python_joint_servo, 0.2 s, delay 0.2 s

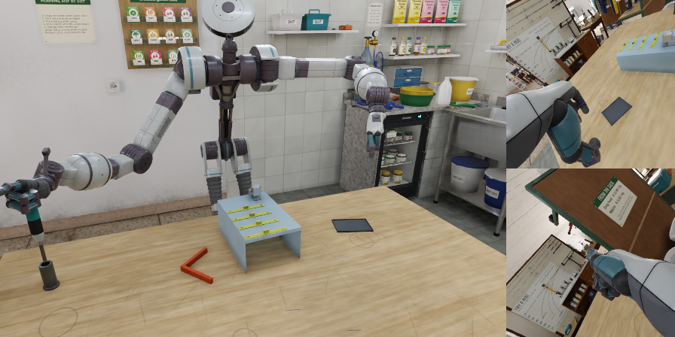R joints 34 34 33 72 80 -39 29, 766 -753 319, 84 54 -5, 54 -84 -2, 0, tips 71 123 96, 33 48 76, 7 47 82. L joints 101 84 -96 110 90 -44 -6, 615 453 275, 0 0 -100, -87 50 0, 39, tips 22 -18 143, 22 -99 144, 8 -55 93. Torso joints 530. Base. Camera 1755 -470 752, -88 30 -37, 33 94 -1
right.servo_j([0.586, 0.589, 0.576, 1.251, 1.399, -0.683, 0.507])
right.gripper.move(0.000)
right.move_thumb(0.071, 0.123, 0.096)
right.move_index(0.033, 0.048, 0.076)
right.move_middle(0.007, 0.047, 0.082)
left.servo_j([1.768, 1.473, -1.682, 1.912, 1.570, -0.762, -0.108])
left.gripper.move(0.039)
left.move_thumb(0.022, -0.018, 0.143)
left.move_index(0.022, -0.099, 0.144)
left.move_middle(0.008, -0.055, 0.093)
torso.move(0.530)
base.move(0.000, 0.000, 0.000)

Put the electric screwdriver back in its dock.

right.servo_j([0.585, 0.607, 0.549, 1.241, 1.352, -0.687, 0.553])
right.move_index(0.032, 0.050, 0.073)
right.move_middle(0.007, 0.051, 0.074)
left.servo_j([1.767, 1.474, -1.683, 1.912, 1.571, -0.761, -0.109])
left.gripper.move(0.038)
left.move_index(0.022, -0.098, 0.144)
